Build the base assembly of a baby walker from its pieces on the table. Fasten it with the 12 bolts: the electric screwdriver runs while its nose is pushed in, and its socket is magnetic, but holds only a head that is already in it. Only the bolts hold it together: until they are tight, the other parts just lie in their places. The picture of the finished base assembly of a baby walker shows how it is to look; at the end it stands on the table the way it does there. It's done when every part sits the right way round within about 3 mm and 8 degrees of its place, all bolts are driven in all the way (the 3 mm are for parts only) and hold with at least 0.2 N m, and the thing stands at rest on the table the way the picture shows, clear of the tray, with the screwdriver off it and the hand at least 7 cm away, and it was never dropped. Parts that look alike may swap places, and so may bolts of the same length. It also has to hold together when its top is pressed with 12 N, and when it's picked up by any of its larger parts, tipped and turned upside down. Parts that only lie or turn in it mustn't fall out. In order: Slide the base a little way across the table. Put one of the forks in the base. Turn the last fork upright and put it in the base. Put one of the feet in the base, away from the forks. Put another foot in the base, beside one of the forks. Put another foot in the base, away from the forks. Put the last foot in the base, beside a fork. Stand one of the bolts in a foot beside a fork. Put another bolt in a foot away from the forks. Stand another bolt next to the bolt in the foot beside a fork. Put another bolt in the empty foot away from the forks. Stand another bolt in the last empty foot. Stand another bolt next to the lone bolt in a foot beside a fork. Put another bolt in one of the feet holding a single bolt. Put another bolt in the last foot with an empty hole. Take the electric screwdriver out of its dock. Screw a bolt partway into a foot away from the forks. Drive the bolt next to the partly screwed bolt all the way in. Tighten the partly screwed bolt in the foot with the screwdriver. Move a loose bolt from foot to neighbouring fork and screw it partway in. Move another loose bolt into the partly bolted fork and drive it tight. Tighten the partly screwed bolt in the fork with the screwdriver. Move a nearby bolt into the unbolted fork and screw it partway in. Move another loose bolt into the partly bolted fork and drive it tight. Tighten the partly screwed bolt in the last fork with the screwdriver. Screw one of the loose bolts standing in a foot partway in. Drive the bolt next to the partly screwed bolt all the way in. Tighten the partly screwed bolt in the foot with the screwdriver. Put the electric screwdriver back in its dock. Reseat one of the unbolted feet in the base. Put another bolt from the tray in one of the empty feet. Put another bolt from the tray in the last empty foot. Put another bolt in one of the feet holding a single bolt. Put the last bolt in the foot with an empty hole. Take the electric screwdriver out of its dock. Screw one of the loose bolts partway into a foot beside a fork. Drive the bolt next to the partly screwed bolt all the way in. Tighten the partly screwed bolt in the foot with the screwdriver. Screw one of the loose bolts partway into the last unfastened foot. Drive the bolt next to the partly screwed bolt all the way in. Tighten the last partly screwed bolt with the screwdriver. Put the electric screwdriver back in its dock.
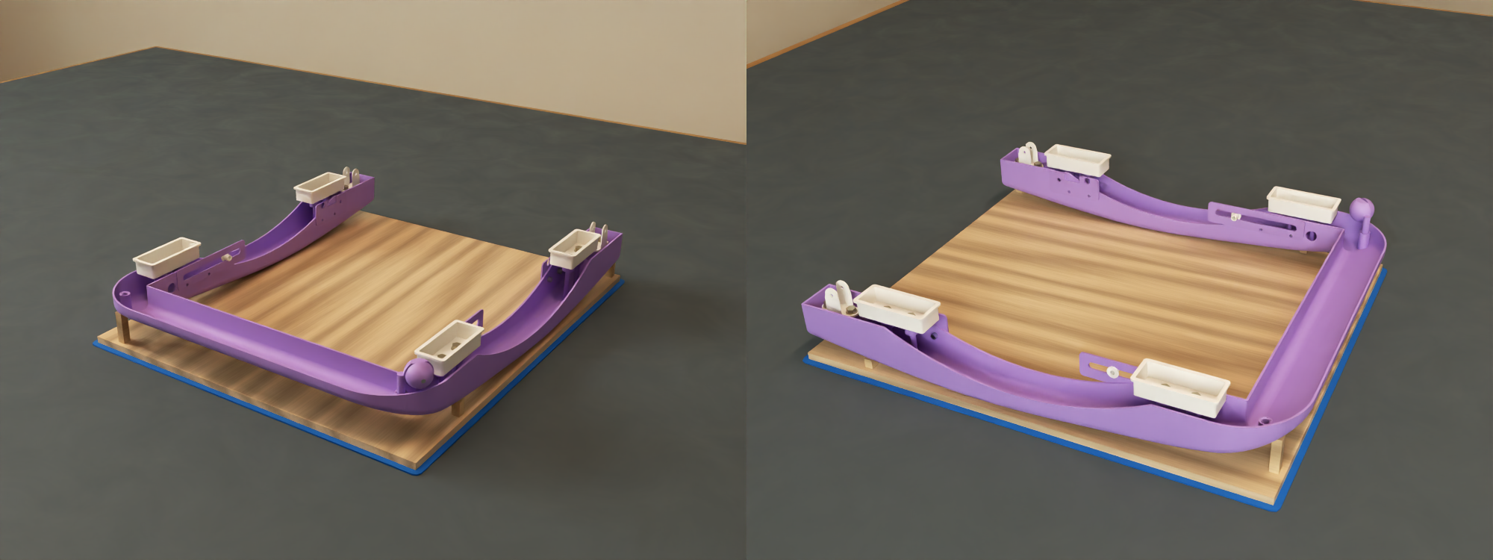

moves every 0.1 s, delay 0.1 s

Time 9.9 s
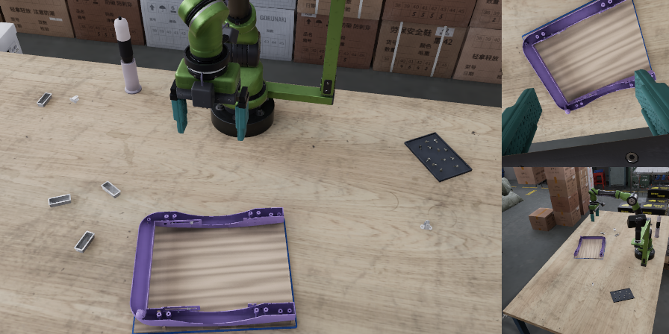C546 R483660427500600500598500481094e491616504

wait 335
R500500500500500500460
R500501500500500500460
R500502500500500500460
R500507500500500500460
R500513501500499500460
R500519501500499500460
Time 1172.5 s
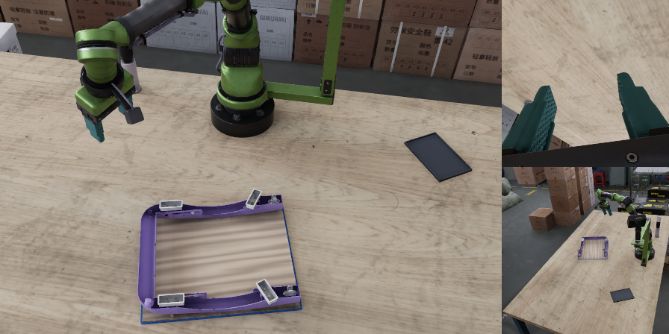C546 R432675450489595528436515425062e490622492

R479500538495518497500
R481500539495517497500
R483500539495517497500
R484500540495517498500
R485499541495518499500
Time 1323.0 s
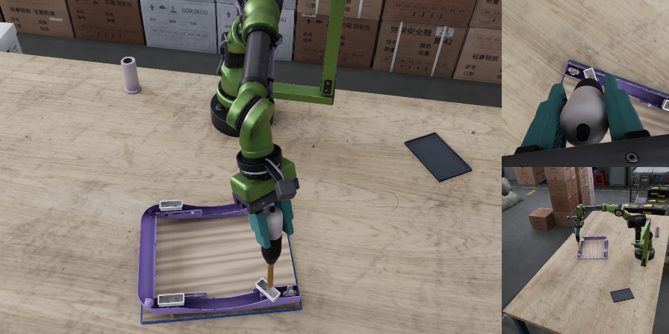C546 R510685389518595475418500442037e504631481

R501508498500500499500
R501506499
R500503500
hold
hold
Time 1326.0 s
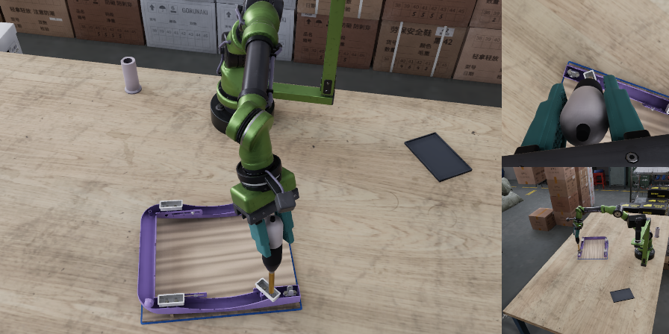C546 R510689387519595477418502443037e504633478

hold
hold
hold
hold
hold
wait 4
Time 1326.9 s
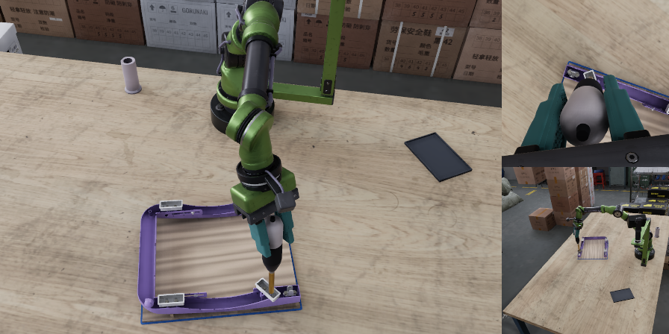C546 R510689387519595477418502443037e504633478

hold
hold
hold
hold
hold
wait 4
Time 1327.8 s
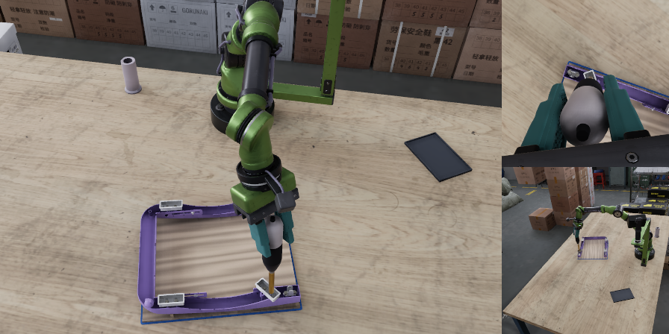C546 R510689387519595477418502442037e504633478

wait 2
R500500500
R500501500
R500501500
R500501500
hold
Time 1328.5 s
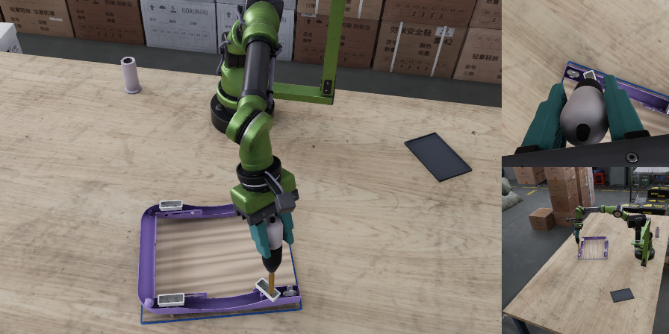C546 R510689387519595477418502443037e504633478

hold
hold
hold
hold
hold
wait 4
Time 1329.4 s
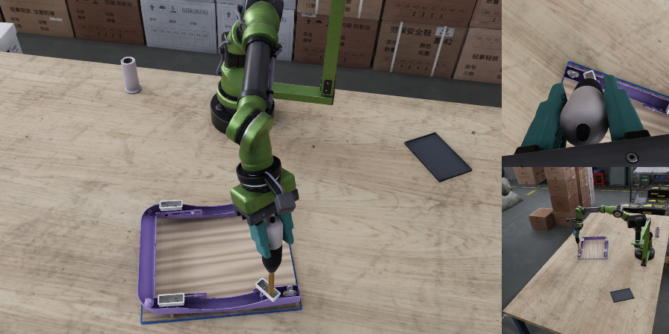C546 R510689387519595477418502443037e504633478

hold
hold
hold
hold
hold
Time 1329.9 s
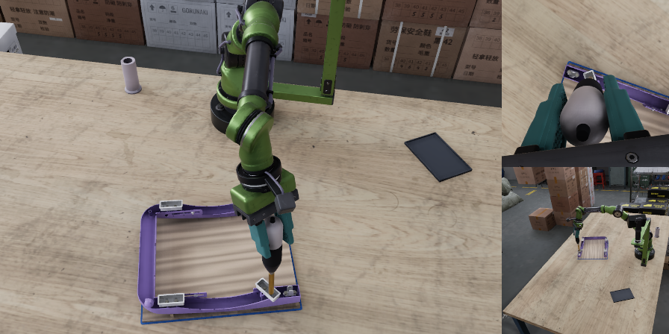C546 R510689387519595477418502443037e504633478

hold
hold
hold
hold
hold
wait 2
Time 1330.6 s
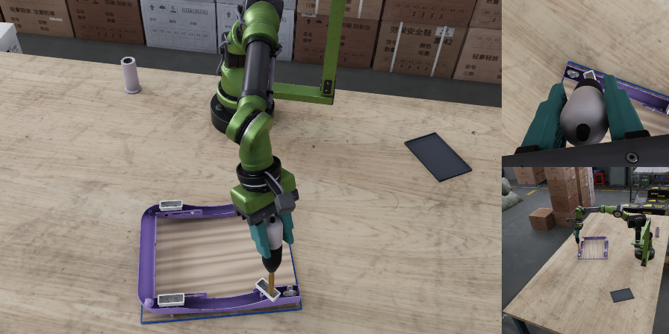C546 R510689387519595477418502443037e504633478

hold
hold
hold
hold
hold
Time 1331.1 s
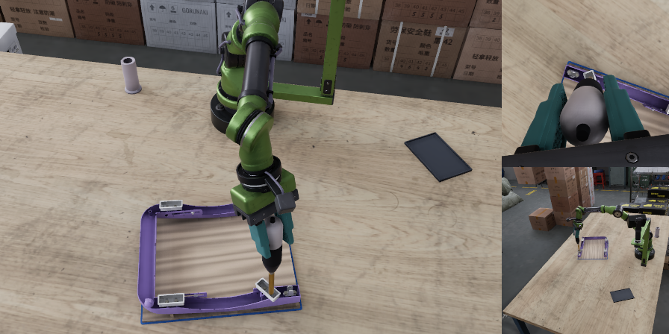C546 R510689387519595477418502443037e504633478

hold
hold
hold
hold
hold
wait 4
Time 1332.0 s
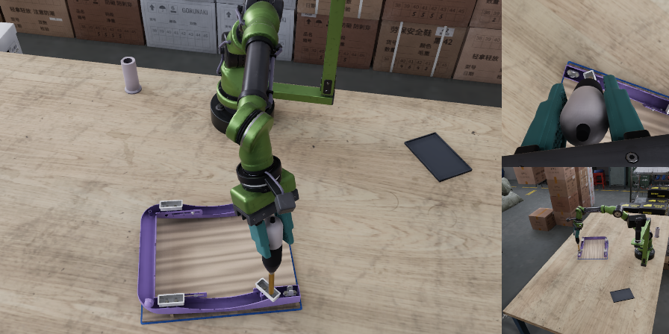C546 R510689387519595477418502443037e504633478

hold
hold
hold
hold
R500501500
hold
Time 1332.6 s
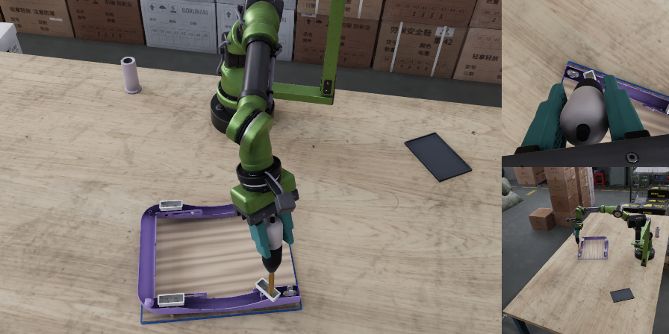C546 R510689387519595477418502443037e504633478

hold
R500500500
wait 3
R500499500
hold
hold
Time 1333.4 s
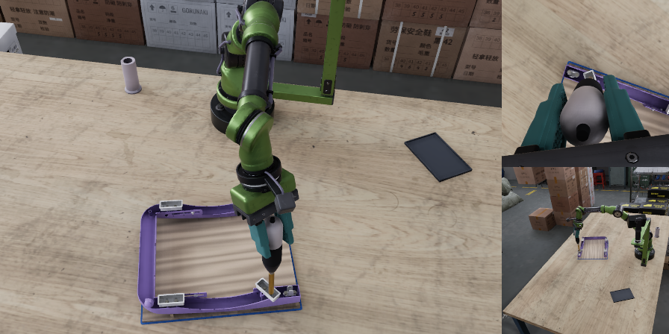C546 R510689387519595477418502443037e504633478

hold
hold
hold
hold
R500500500
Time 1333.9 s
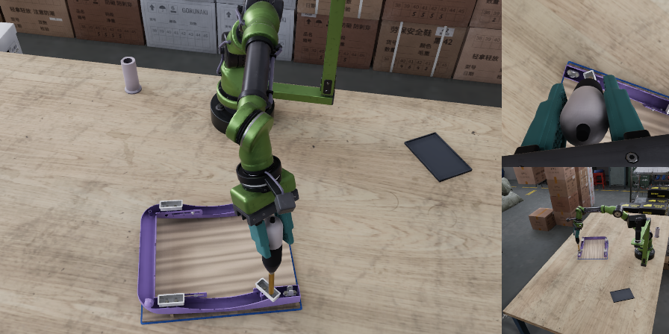C546 R510689387519595477418502443037e504633478

hold
hold
hold
R500500501
hold
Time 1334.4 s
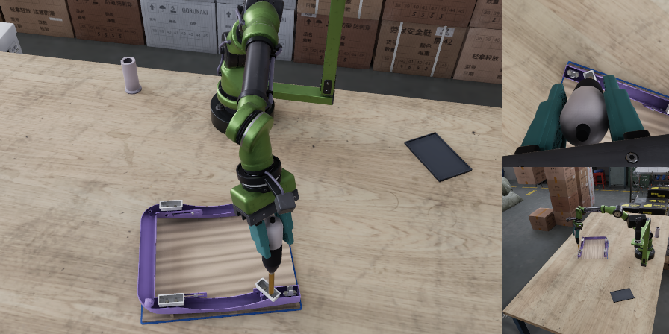C546 R510689387519595477418502443037e504633478

R501500502
R501500502
hold
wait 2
R500501501
hold
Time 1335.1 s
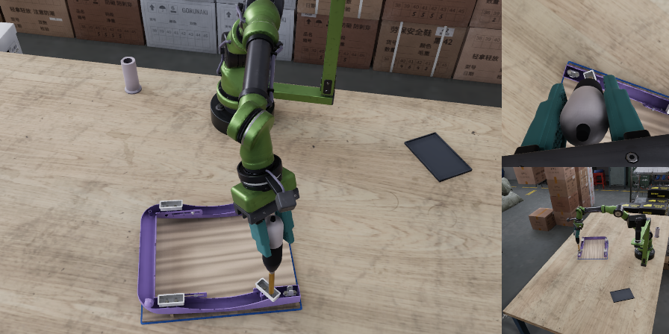C546 R510689388518595476418501442037e505632479

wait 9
R500500501
hold
hold
R500499501
hold
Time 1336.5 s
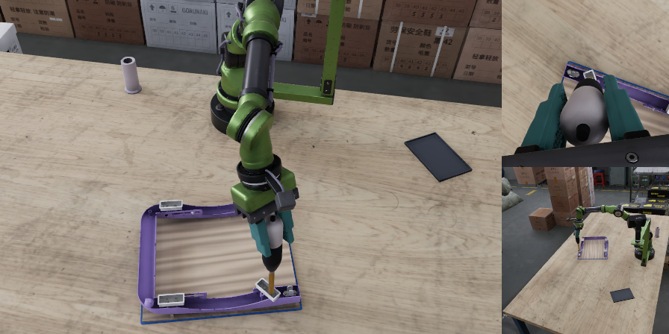C546 R510689388519595476418501443037e504632479

hold
hold
hold
hold
R500499500
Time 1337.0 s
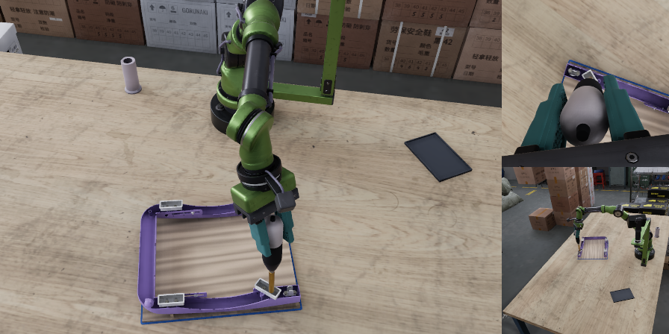C546 R510689388519595477418502443037e504633479

hold
hold
R500499500
hold
R500500500
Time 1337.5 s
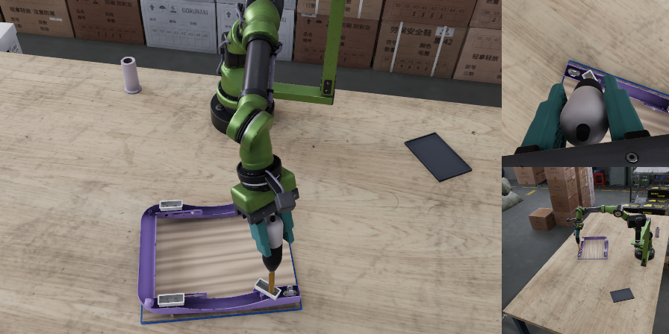C546 R510689388519595477418502443037e504633479

hold
hold
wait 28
R500500500
hold
R500501500
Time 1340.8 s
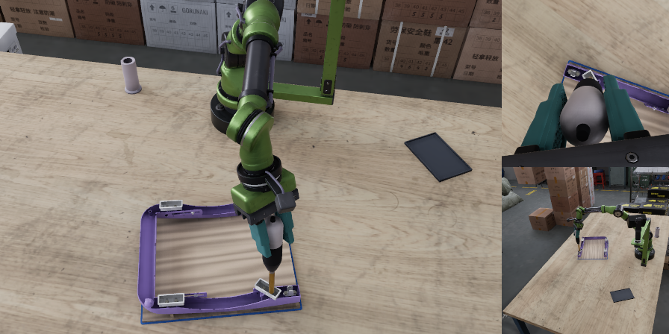C546 R510690388519595476418502443037e504633479

hold
hold
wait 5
R500500501
hold
R500500502
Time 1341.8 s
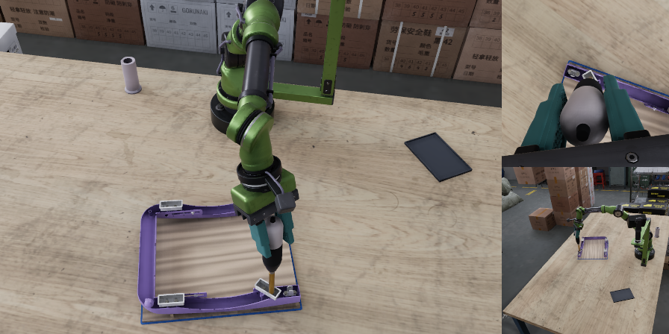C546 R510690388519595476418502443037e504632479

R500499502
R500499503
hold
R500500501
R500500499
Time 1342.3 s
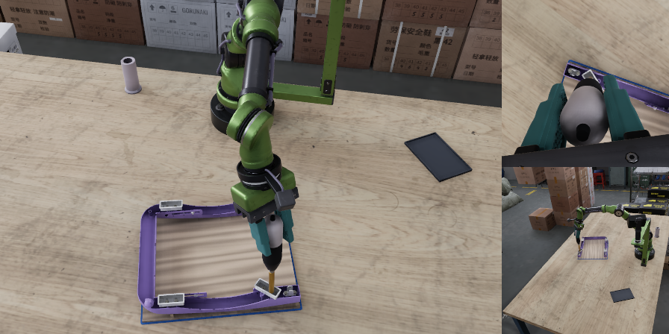C546 R510690389519595475418501443037e505631480

hold
R500499499
hold
hold
hold
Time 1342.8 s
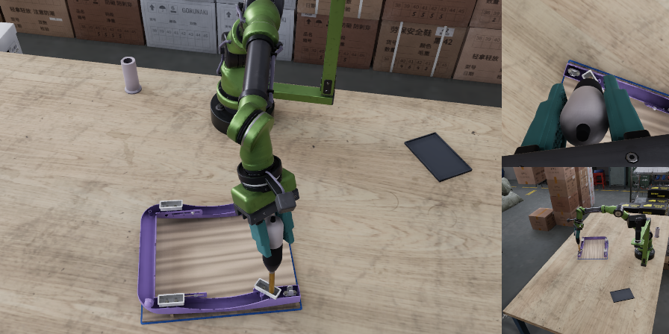C546 R510690388519595476418502443037e505632479

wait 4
R500500500
hold
R500501500
R500502500
R500504500
hold
R500504500
hold
R500504500
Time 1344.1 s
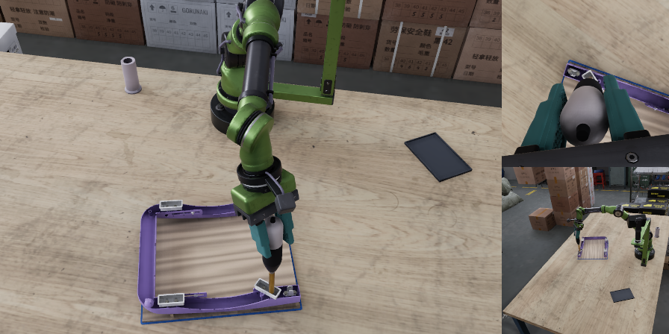C546 R510690388519595476418502443037e505632479

hold
hold
hold
hold
hold
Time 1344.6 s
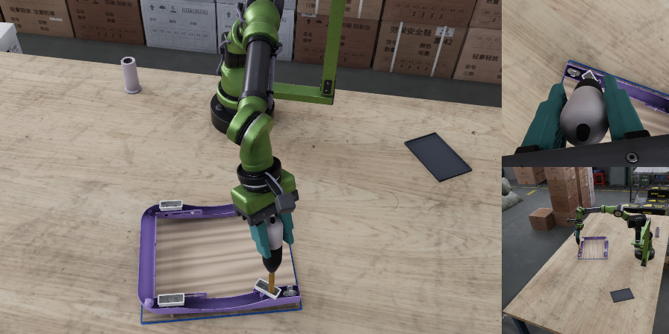C546 R510691388519595476418502443037e505632479

hold
hold
R500501500
R500499500
hold
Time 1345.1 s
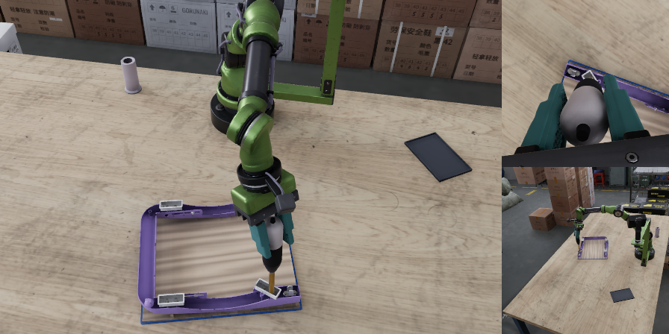C546 R510690388519595476418502442037e505632479

hold
hold
hold
hold
hold
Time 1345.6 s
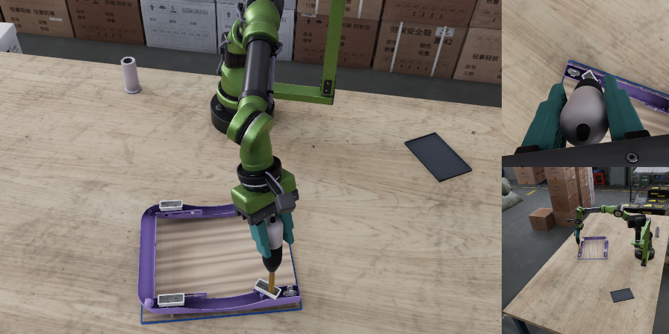C546 R510690388519595476418502443037e505632479

hold
hold
hold
hold
hold
